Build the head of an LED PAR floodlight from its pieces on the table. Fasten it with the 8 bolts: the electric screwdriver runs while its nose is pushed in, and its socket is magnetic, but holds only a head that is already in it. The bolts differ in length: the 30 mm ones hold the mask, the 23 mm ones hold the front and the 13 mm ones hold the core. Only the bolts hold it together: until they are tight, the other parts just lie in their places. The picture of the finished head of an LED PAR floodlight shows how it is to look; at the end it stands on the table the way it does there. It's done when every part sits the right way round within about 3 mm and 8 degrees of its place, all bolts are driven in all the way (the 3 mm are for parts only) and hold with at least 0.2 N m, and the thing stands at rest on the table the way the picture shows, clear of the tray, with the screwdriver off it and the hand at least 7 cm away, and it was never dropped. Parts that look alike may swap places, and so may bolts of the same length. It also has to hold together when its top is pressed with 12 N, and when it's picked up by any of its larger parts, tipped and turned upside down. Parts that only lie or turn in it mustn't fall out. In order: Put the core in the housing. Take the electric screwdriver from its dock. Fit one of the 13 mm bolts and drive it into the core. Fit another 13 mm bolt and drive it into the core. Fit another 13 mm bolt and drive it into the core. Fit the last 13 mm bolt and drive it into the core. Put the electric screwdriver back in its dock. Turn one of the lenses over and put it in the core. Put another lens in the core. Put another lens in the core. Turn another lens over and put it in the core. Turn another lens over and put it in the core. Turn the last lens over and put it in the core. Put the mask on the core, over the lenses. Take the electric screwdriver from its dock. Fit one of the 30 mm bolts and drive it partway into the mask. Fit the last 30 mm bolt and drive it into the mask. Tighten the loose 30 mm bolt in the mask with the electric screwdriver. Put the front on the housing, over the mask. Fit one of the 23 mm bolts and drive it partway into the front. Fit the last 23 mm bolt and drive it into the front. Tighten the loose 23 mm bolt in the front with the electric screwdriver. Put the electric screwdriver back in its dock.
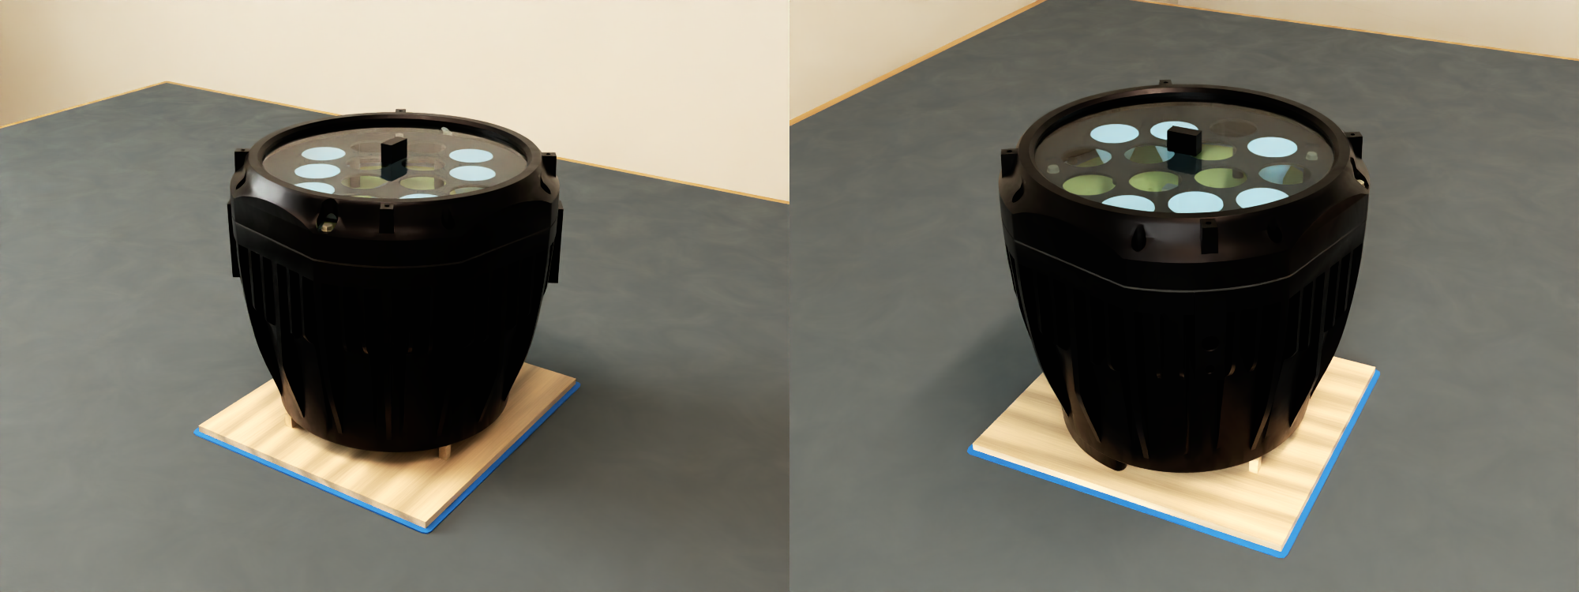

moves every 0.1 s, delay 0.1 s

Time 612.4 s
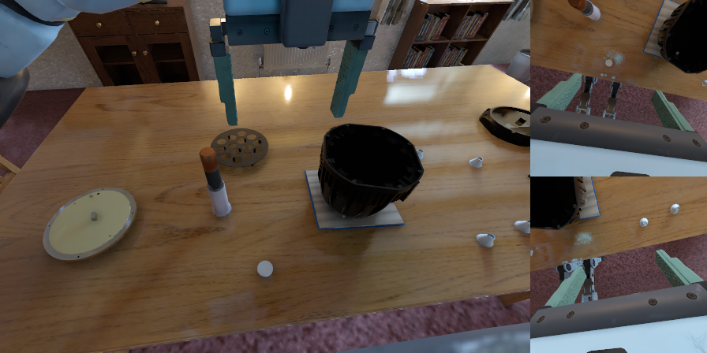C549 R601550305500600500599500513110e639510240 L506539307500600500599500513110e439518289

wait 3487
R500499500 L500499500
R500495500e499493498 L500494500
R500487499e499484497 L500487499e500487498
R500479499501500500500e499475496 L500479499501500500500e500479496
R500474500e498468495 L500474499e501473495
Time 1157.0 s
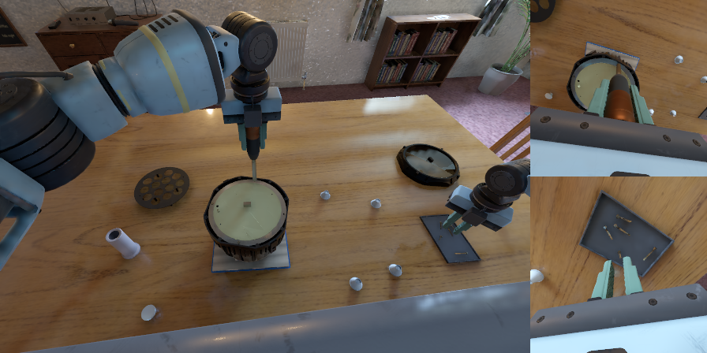C549 R630645327500600500575500434016e641553261 L493588349500600500599500512030e434541299

L498499501
L498499499
L499499498
L500500497
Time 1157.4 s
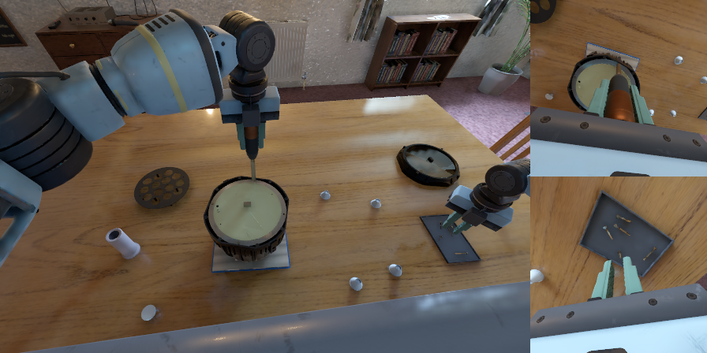C549 R630645327500600500575500434016e641553261 L492588349500600501599500512030e434541299

L502500498
L503500499
L503500500
hold
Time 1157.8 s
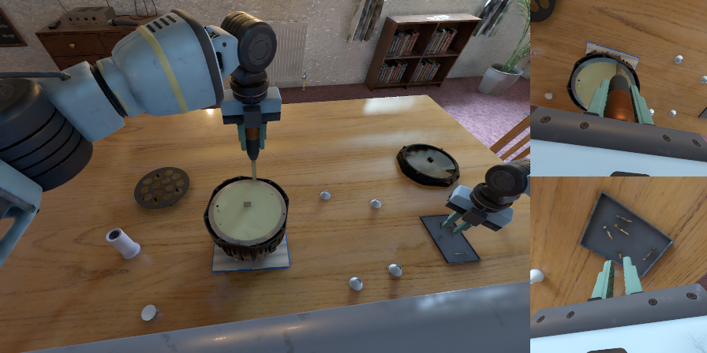C549 R630645327500600500575500434016e641553261 L493588349500600501599500512030e434541299

L500500501
L499500501
hold
hold
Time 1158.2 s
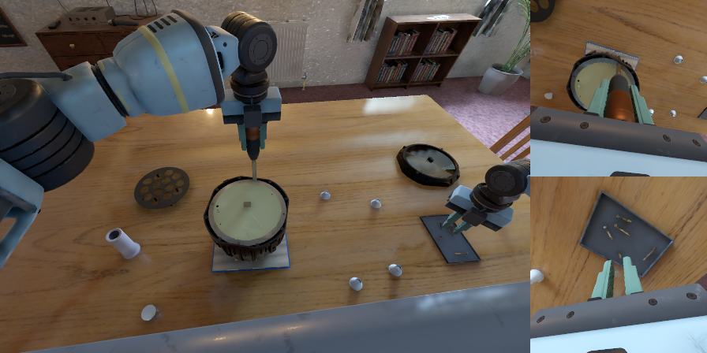C549 R630645327500600500575500434016e641553261 L493588349500600501599500512030e434541299

hold
hold
hold
L500501500
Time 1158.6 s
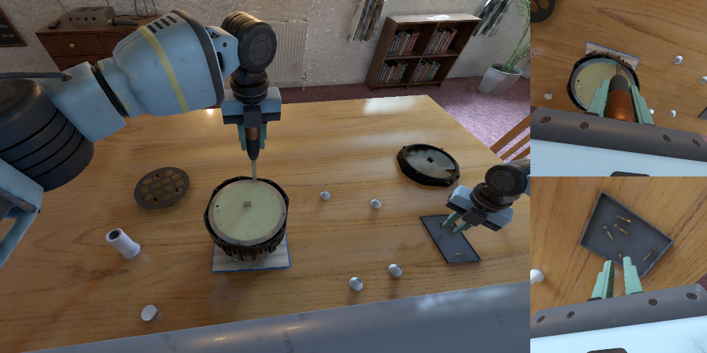C549 R630645327500600500575500434016e641553261 L493588349500600501599500512030e434541299

L500503500
L500506500
L500507500
hold
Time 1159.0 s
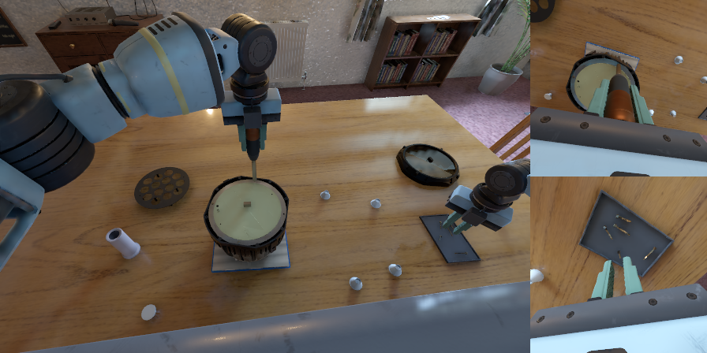C549 R630645327500600500575500434016e641553261 L493589349500600501599500512030e434541300

L499505500
L499505500
L500505500
L500506500
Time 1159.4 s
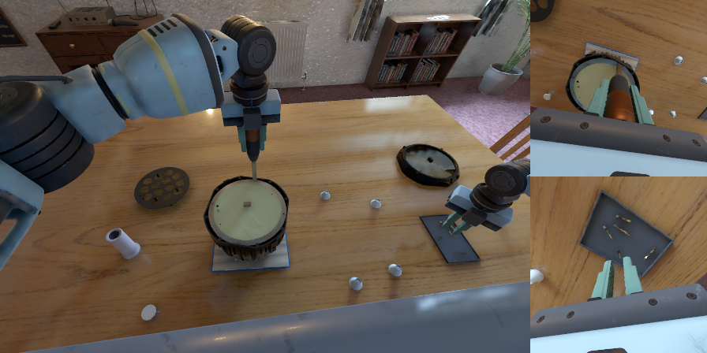C549 R630645327500600500575500434016e641553261 L493590349500600501599500513030e434542300

L500506500
hold
hold
hold
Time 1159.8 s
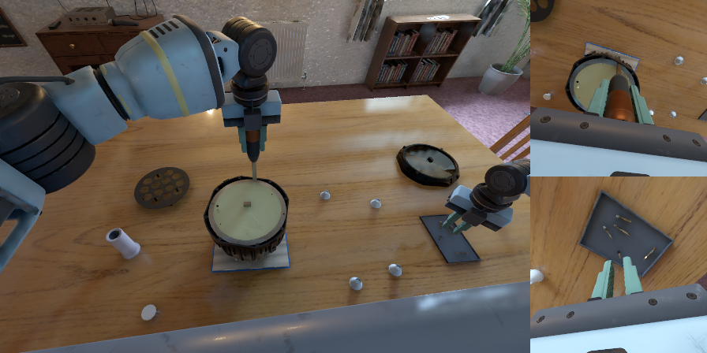C549 R630645327500600500575500434016e641553261 L493590349500600501599500513031e434542300

hold
hold
hold
L500506500
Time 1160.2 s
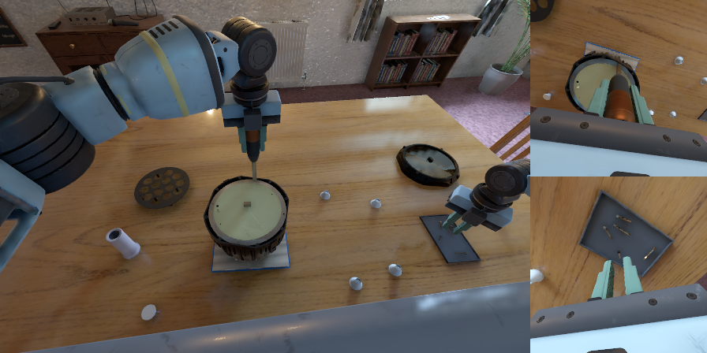C549 R630645327500600500575500434016e641553261 L493590349500600501599500513031e434542300

hold
L499506500
hold
L500506501499501500500
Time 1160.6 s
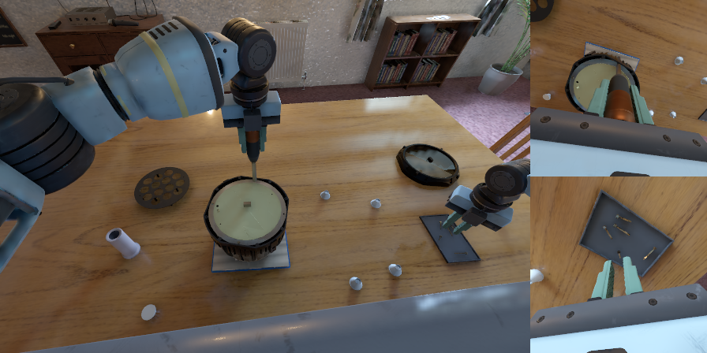C549 R630645327500600500575500434016e641553261 L493590349500600501599500513030e434542300

hold
L500506500
hold
L500507500
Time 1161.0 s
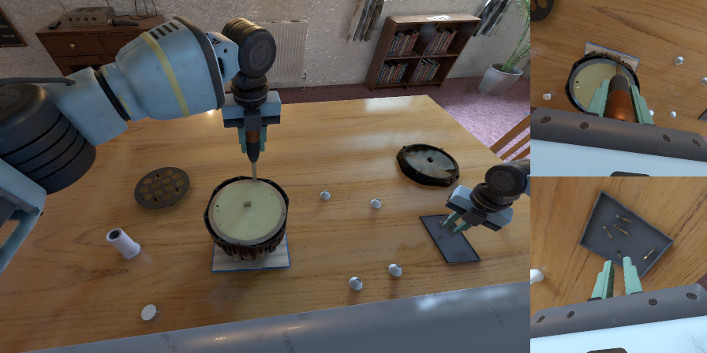C549 R630645327500600500575500434016e641553261 L493590349500600501599500513031e434542300

hold
hold
L499506500
hold
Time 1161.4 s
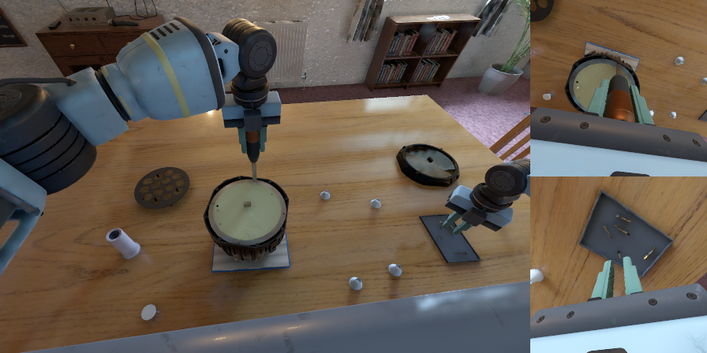C549 R630645327500600500575500434016e641553261 L493591349500600501599500513031e434542300

L500506500
L500507500
hold
hold
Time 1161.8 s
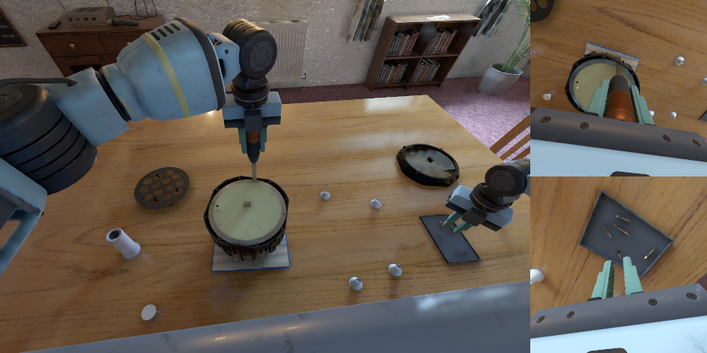C549 R630645327500600500575500434016e641553261 L493591349499600501599500513031e434542300

hold
hold
hold
hold
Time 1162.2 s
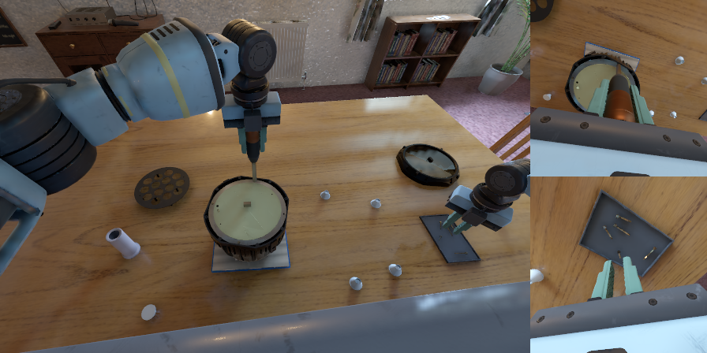C549 R630645327500600500575500434016e641553261 L493591349500600501599500512031e434542300

hold
hold
hold
hold
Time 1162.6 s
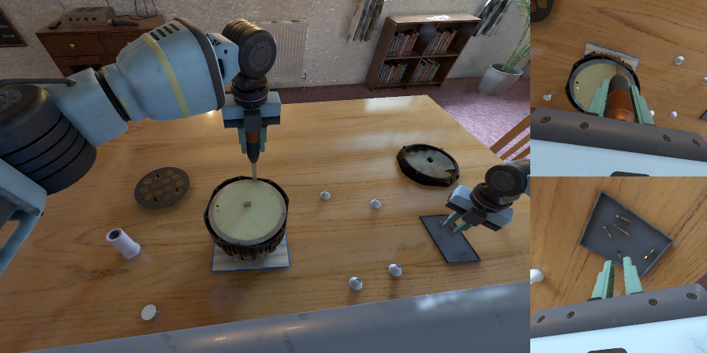C549 R630645327500600500575500434016e641553261 L493591349500600501599500512031e434542300

hold
hold
hold
hold
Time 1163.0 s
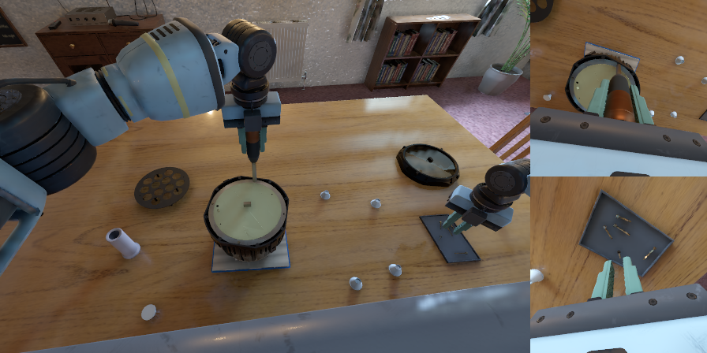C549 R630645327500600500575500434016e641553261 L493591349500600501599500512031e434542300

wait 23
R500500501500500500496
R500503500 L500506500
R500506500 L500504500
R500511500 L499500500
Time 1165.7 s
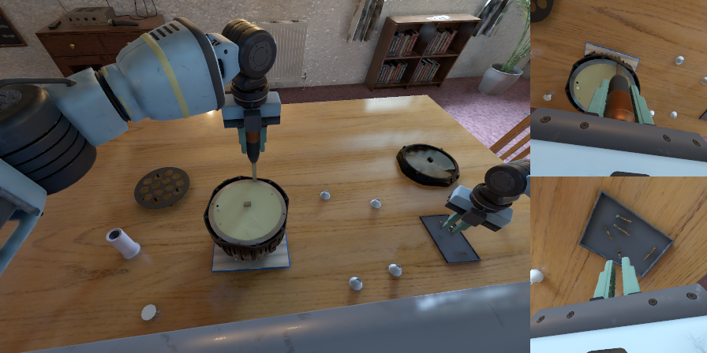C549 R630646327500600500575500434012e641553261 L493591349500600501599500512031e434542300

R500515501 L499496499
R500517501 L499491499
R499516500 L500482500
R499515499 L501476499
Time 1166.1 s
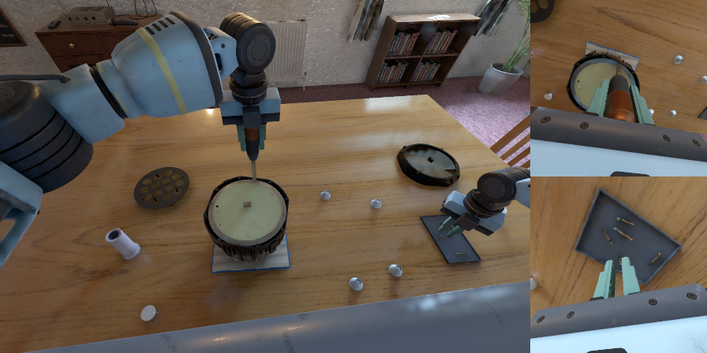C549 R630652327500600500575500434012e640555263 L492587349500600501599500512031e433541299

R500513498 L501478498
R500510499 L500483499
R501507500 L499487500
R501505500 L500492500
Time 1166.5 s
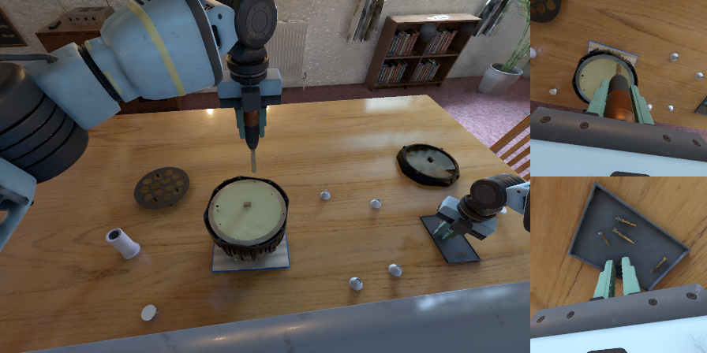C549 R630657327500600500575500434012e639557265 L492579349500600501599500512031e435537299

hold
hold
R500503499500500500488 L500500501
hold
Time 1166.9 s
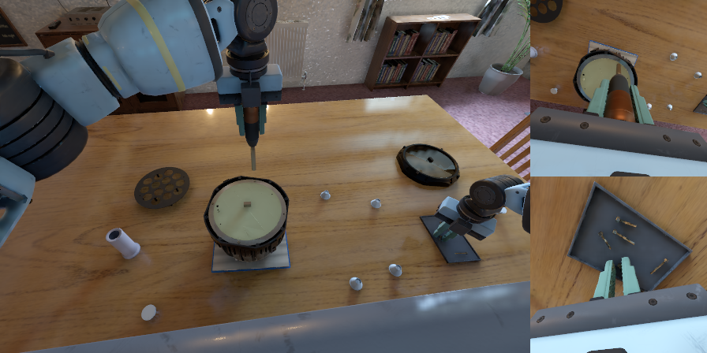C549 R630657327500600500575500434012e639557266 L493577349500600501599500512031e435536299

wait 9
R500502499
R500501499
R501500499
R502498499
R503497500
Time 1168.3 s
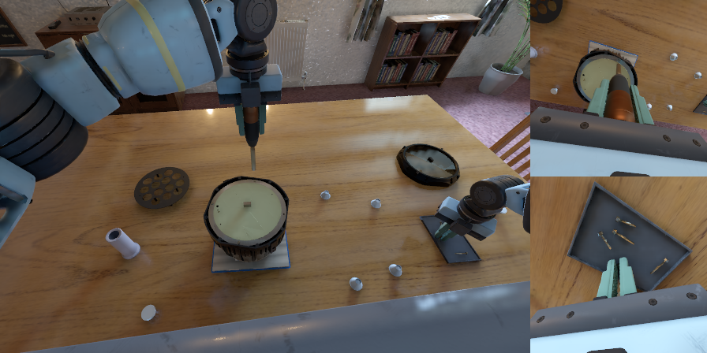C549 R630657327500600500575500434006e639557265 L492578349500600500599500512031e435536299

R503497501
R504499501
R504501500
R502502500
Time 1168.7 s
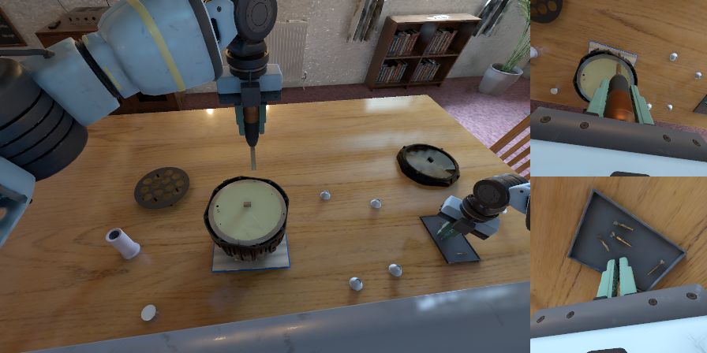C549 R631656327500600500575500434006e639557265 L492577349500600501599500512031e435536299

R501503501
R500503501
R500501500500500500515
R499500500500500500505
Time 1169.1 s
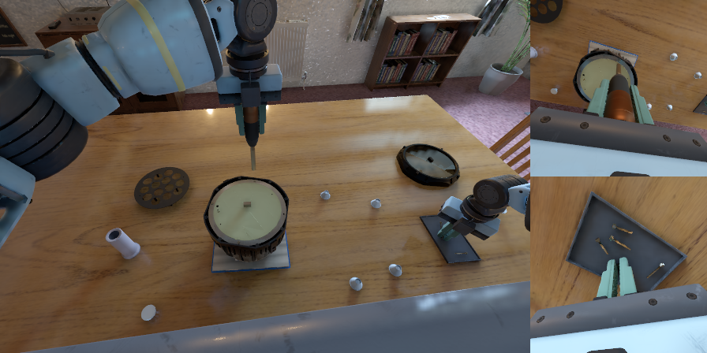C549 R632657327500600500575500434006e639557265 L492577349500600501599500512031e435536299

hold
R499500500
R498501498
R497501497
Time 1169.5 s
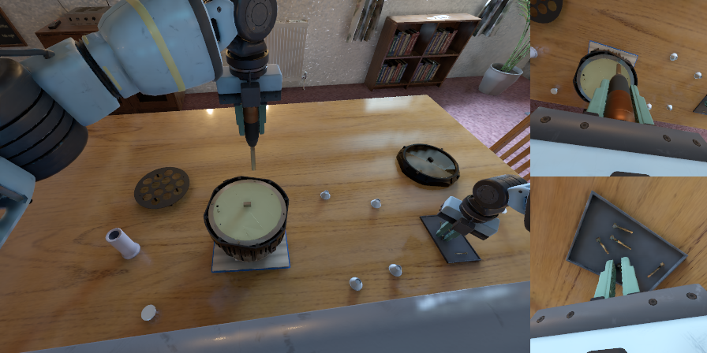C549 R632657327500600500575500434011e639557265 L492577349500600501599500512031e435536299

R496501495
R496502494
R496502495
R497503496
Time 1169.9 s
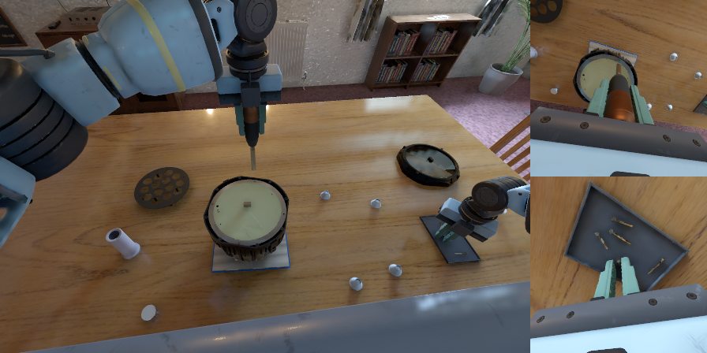C549 R630657326500600500575500434011e639557264 L492578349500600501599500512031e435536299

R498503497
R499504497
R499504498499500500489
hold
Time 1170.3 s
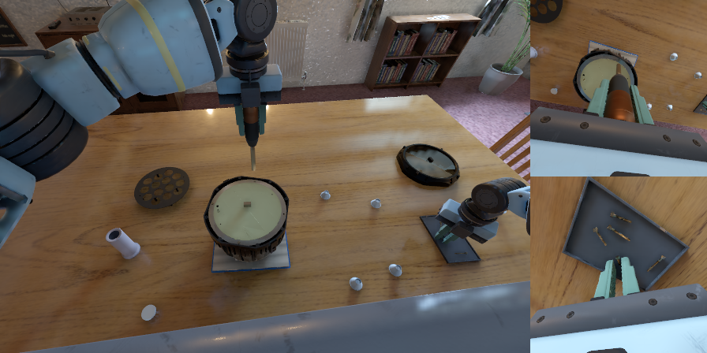C549 R630657325500600501575500434011e640557264 L492578349500600501599500512031e435536299

hold
hold
hold
hold
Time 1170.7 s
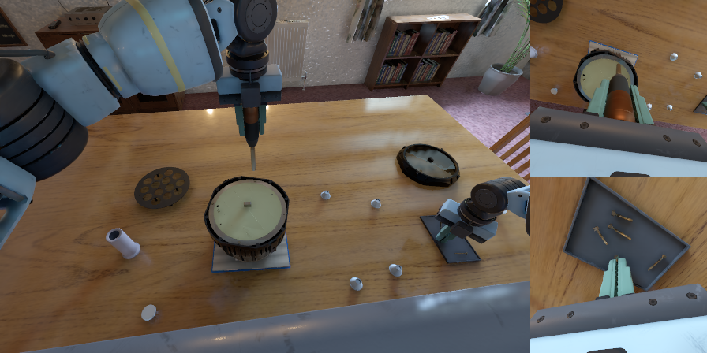C549 R629657325500600500575500434002e639557264 L492578349500600500599500512031e435536299

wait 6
R501503498 L501499499500500499500
R501500497 L503498495500500497500
R500495497500499500500 L506497490501500493500
R495487500502496501500 L509495482502500488500e473505498
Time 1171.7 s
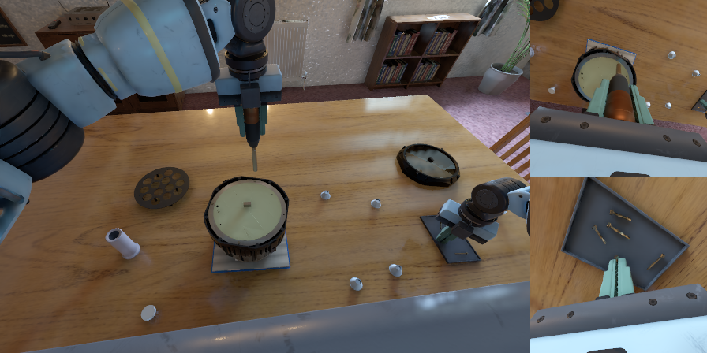C549 R629657324500600499575500434002e639557263 L493577347503600501599497512031e434536299

R488481503504491502500 L512493474502500483500
R478477503506485503500 L515490465502500478500
R469475503508480504500 L516489460502500475500
R461475503510474506500 L514489462502500476500
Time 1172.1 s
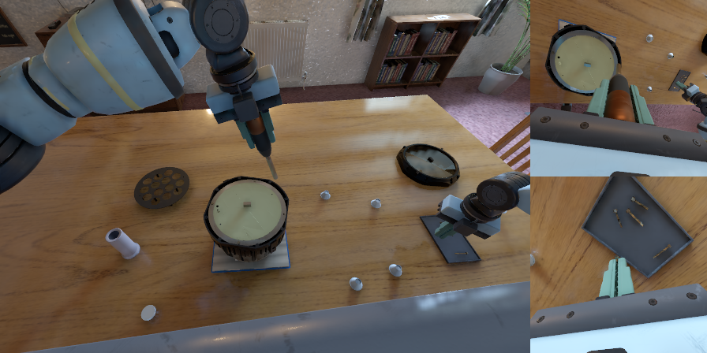C549 R622648325496600507585507448002e642554259 L499574335531595505594469511031e419541297

R456476502512470507500 L512491469501500480500e471519490
R453475502513468507500 L509494478501500486500
R452475502512468507500 L506496486500500490500
R452476502512468507500 L503498493
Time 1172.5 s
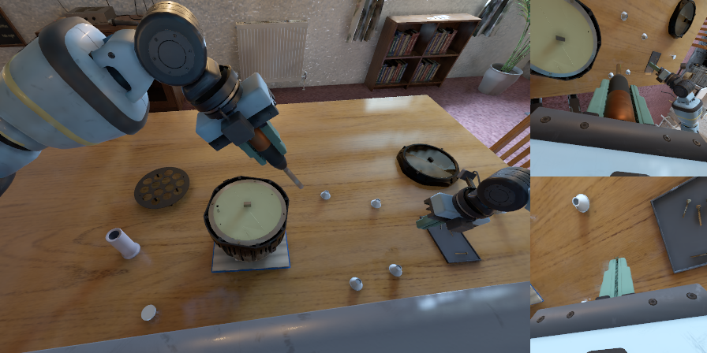C549 R602637327480596519598521494002e644551254 L504571323554584508583445510031e406549293

R452476502513468507500
R450475500513468507500
R448475499512468507500
R449474500512468507500e496499514
